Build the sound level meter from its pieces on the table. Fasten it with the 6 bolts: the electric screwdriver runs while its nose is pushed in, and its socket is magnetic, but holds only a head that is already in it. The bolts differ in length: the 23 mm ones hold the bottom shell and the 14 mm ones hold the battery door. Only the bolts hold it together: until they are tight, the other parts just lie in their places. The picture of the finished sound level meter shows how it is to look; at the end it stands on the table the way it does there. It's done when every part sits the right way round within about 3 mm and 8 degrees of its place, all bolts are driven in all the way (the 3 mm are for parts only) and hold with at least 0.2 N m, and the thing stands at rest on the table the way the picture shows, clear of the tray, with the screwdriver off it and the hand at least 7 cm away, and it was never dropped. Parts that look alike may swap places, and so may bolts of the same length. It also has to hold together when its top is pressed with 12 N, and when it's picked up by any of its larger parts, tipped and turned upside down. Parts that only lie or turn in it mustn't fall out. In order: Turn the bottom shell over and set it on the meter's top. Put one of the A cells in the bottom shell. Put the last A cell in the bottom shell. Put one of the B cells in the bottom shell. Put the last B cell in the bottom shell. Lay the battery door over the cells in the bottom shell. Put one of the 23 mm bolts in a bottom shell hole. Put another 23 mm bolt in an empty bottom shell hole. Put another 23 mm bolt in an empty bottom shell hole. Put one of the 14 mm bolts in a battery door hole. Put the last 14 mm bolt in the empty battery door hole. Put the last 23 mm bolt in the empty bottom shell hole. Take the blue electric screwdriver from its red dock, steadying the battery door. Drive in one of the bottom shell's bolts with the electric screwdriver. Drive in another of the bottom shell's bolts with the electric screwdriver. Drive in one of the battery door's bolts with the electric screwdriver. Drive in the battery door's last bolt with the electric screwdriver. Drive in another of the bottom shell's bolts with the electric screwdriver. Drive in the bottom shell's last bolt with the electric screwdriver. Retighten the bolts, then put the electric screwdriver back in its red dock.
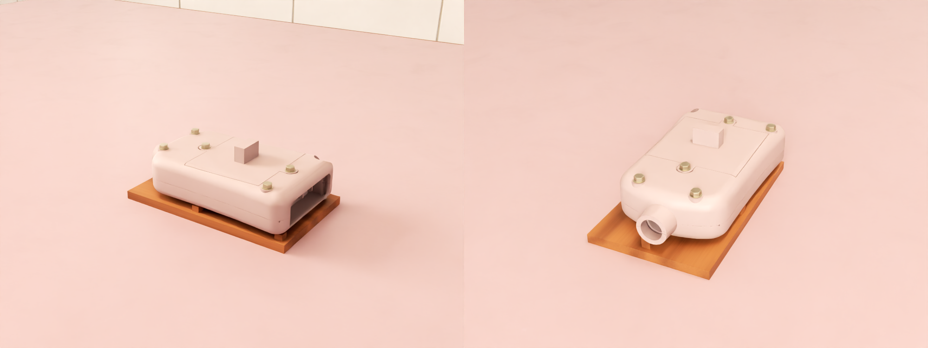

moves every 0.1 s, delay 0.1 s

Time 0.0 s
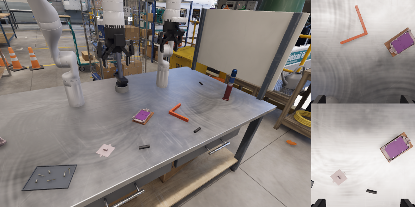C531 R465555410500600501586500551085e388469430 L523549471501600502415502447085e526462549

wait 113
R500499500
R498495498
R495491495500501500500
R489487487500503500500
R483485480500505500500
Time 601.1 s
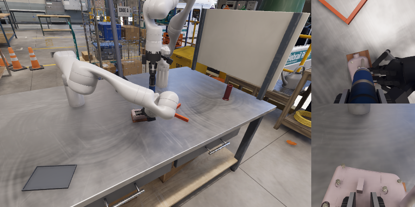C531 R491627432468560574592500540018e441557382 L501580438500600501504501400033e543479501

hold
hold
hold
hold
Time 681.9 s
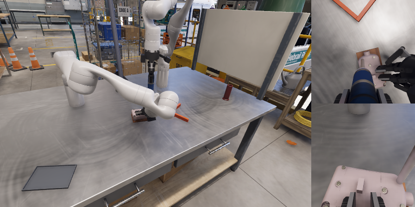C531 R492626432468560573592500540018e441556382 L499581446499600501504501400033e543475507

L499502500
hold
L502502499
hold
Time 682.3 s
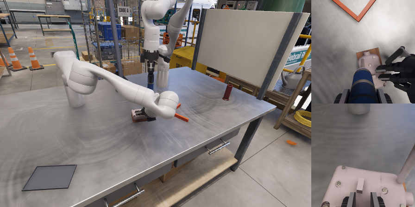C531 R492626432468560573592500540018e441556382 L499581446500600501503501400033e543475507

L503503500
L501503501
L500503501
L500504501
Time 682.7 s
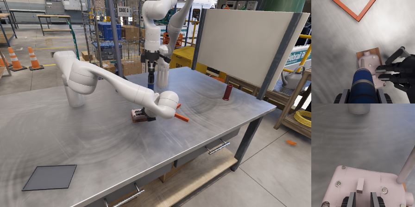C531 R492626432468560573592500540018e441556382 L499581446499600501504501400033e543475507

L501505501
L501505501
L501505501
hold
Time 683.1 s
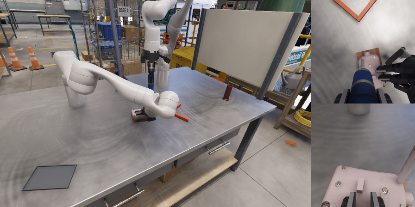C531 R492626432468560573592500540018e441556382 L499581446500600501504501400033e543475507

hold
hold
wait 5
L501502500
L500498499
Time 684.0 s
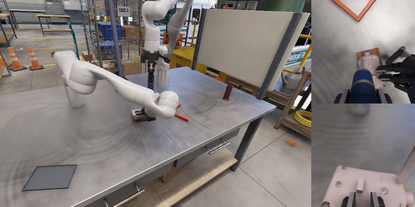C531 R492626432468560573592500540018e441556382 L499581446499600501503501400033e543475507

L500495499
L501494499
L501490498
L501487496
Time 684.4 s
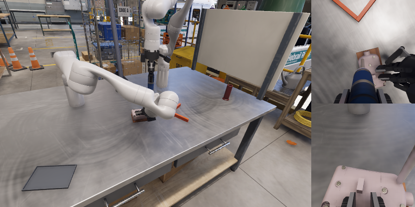C531 R492626432468560573592500540018e441556382 L500579446499600501504501400033e543475507

L501491492
L504495485
L505499482
L504502485
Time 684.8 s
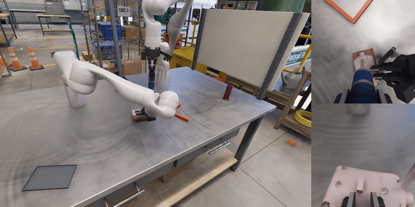C531 R492626432468560573592500540018e441556382 L501577441500600502504502400033e543477504

L502503490
L501504495
L501503497
hold
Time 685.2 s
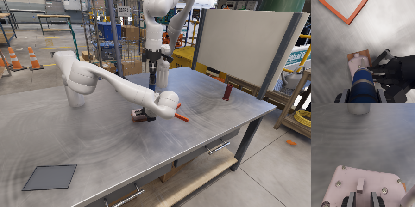C531 R492626432468560573592500540018e441556382 L501578438500600501503501400033e543478502

hold
hold
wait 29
L500500500
L500502500
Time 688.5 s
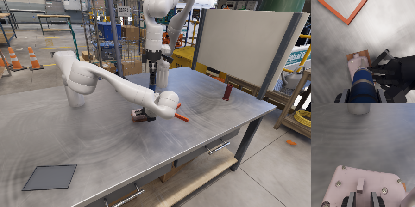C531 R492626432468560573592500540018e441556382 L501579437500600501503501400033e543478501

L500503500
L500504500e504502498
L500503501
L500504501
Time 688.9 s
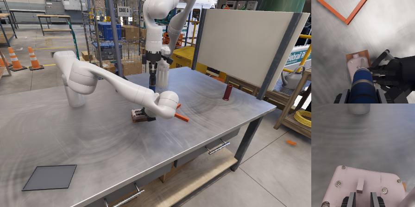C531 R492626432468560573592500540018e441556382 L501580438500600501504501400033e544479501

L501504501
L501502500
L501503501
hold
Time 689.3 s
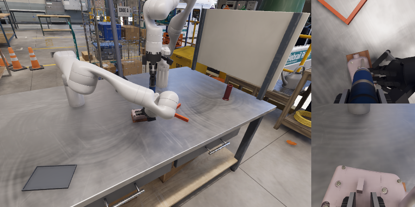C531 R492626432468560573592500540018e441556382 L502581438500600501503501400033e544479500

hold
L499502501
hold
L498502500
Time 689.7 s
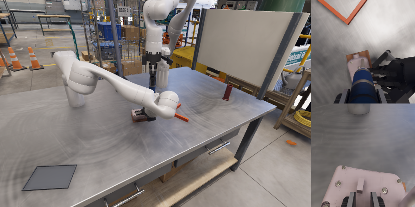C531 R492626432468560573592500540018e441556382 L501581438500600501503501400033e544479501

L499502499
L500502499
L501502500
L502502501
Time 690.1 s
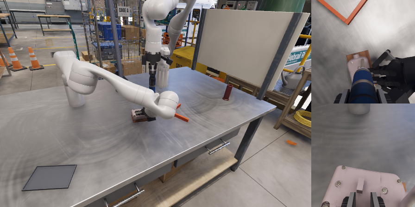C531 R492626432468560573592500540018e441556382 L501581438500600501503501400033e544479500

L501503502
L500503502
L499504501
L500506501
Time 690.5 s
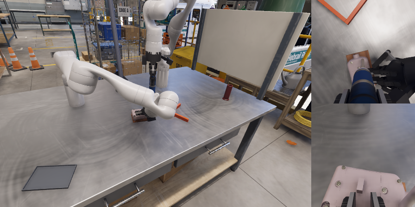C531 R492626432468560573592500540018e441556382 L501581438500600500503500400033e544479501

hold
L501505500
hold
hold
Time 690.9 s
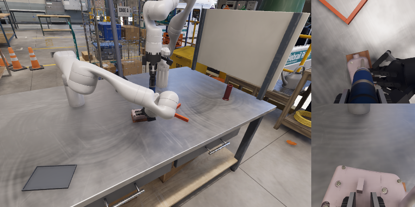C531 R492626432468560573592500540018e441556382 L501581438500600501504501400033e544479501

hold
hold
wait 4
L500501500
L499497500
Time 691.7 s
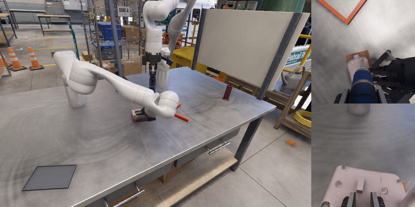C531 R492626432468560573592500540018e441556382 L501581438500600501504501400033e544479500

L499495500
L499493500
L498489500
L497488501
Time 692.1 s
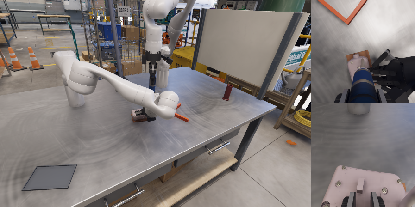C531 R492626432468560573592500540018e441556382 L501579438500600501503501400033e544479501

L493492503
L487494503
L485498504
L489502505
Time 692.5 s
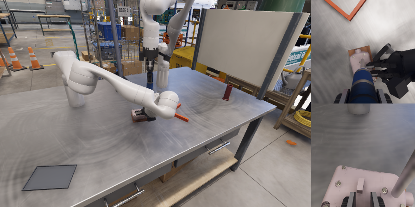C531 R492626432468560573592500540018e441556382 L496576439500600501503501400033e541478501

L493504504
L496505501
L499504500
hold
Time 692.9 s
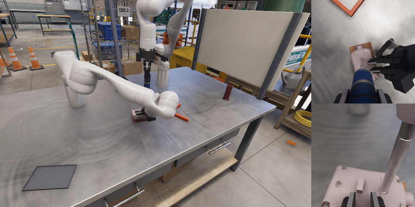C531 R492626432468560573592500540018e441556382 L494578440500600501503501400033e541478501

L500499500
hold
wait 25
L500501500
L500503500
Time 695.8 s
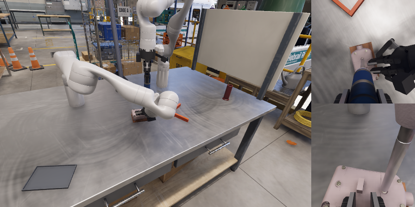C531 R492626432468560573592500540018e441556382 L494579440500600501503501400033e541478501

L501504501
L501503501
L501503501
L501504500
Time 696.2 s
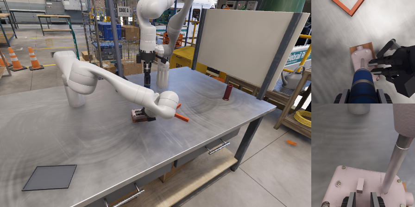C531 R492626432468560573592500540018e441556382 L495580441500600501503501400033e541478501

L501505500
hold
hold
L501504501
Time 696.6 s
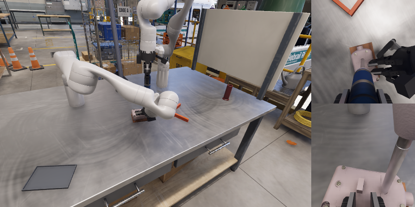C531 R492626432468560573592500540018e441556382 L495581441499600501503501400033e541478501

hold
L500503502
L500503501
L499503500
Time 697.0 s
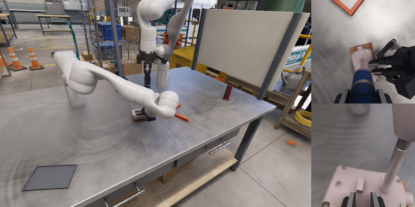C531 R492626432468560573592500540018e441556382 L495581441500600501504501400033e541478501

L500503499
L501503499
L502503499
L502503500
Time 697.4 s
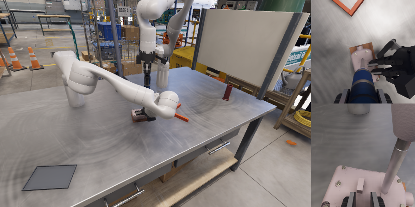C531 R492626432468560573592500540018e441556382 L495581440500600501503501400033e541479500

L502503501
L501503501
L501504501
L501505501
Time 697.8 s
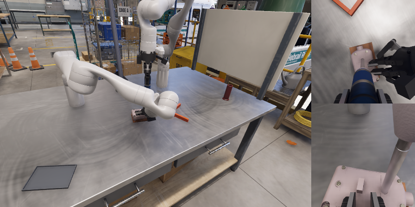C531 R492626432468560573592500540018e441556382 L495581441499600501503501400033e541478501

L501505501
L501505501
hold
hold
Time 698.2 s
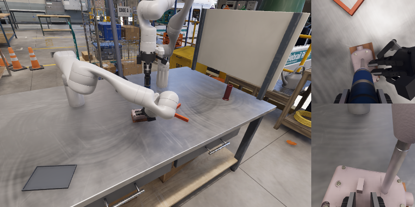C531 R492626432468560573592500540018e441556382 L495581441499600501504501400033e541478501

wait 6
L500502500
L500498500
L500495500
L500493500
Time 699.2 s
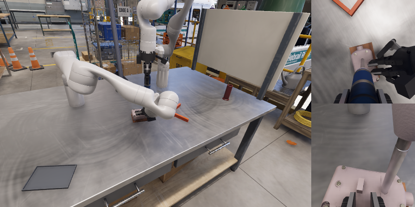C531 R492626432468560573592500540018e441556382 L495581441500600501503501400033e541478501

L498489500
L496486500
L488488499
L477489497
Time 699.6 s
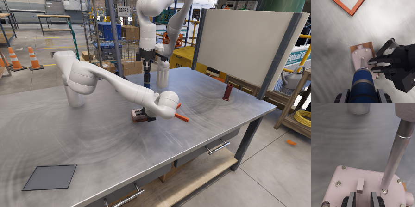C531 R492626432468560573592500540018e441556382 L494577441500600501504501400033e540478501

L469494495
L471501494
L477506493
L484507493
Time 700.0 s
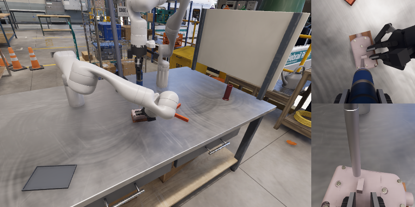C531 R492626432468560573592500540018e441556382 L483575439500600501504501400033e534479497

L491506493
L497506495
L499504496
hold
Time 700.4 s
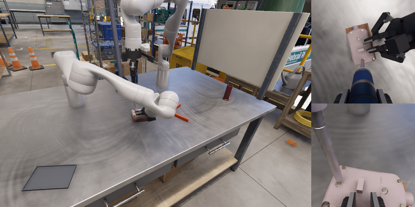C531 R492626432468560573592500540018e441556382 L478578436500600501504501400033e531482492

hold
hold
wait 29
L500500500
L500502500
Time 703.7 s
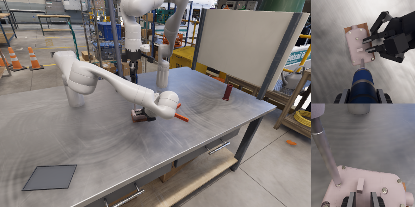C531 R492626432468560573592500540018e441556382 L478579436500600501503501400033e531482492

L500504500
L500505500
L500504500
L501504501
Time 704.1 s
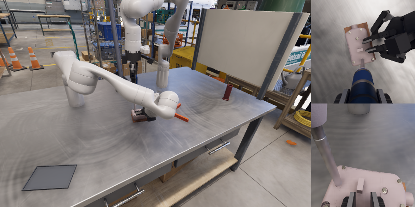C531 R492626432468560573592500540018e441556382 L478580436500600501503501400033e531483492

L502505501
L501505500
L501505500500500500500
L502505501
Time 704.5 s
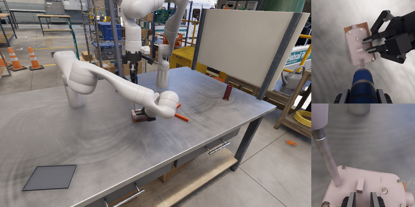C531 R492626432468560573592500540018e441556382 L478581436499600501503501400033e531483492

hold
L501503501
L500503501
L499503501
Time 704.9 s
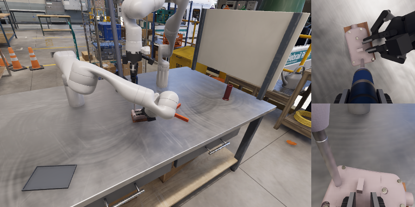C531 R492626432468560573592500540018e441556382 L478581436499600500504500400033e532482493

L500503500
L501503499
L502503499
L502503500
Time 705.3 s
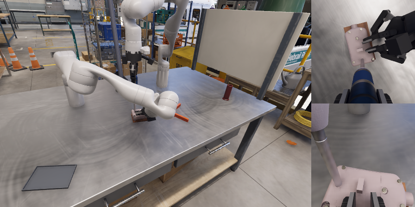C531 R492626432468560573592500540018e441556382 L478581436499600501503501400033e531483492

L502503501
L501504502
hold
L501505500
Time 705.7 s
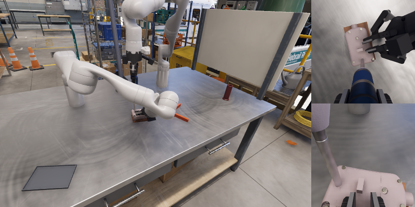C531 R492626432468560573592500540018e441556382 L478581436499600500504500400033e532482493

L501506500
hold
hold
hold
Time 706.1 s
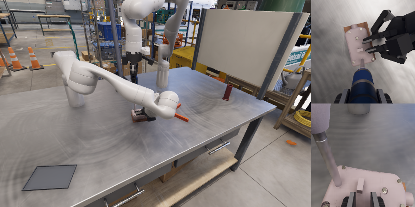C531 R492626432468560573592500540018e441556382 L478581436499600501504501400033e532483492

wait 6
L501504501
L501500500
L500495500
L500493500
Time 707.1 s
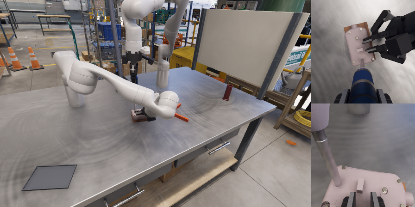C531 R492626432468560573592500540018e441556382 L478581436499600501503501400033e532482492

L500490499
L501487496
L500491492
L501496485
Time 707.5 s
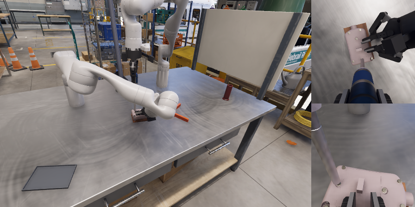C531 R492626432468560573592500540018e441556382 L479577435499600501503501400033e531482493

L501501481
L501505484
L500508491
L500507495
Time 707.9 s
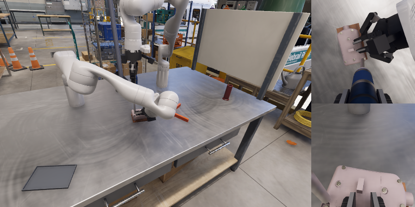C531 R492626432468560573592500540018e441556382 L479579428500600501503501400033e530486487

L500505498e503504496
hold
hold
hold
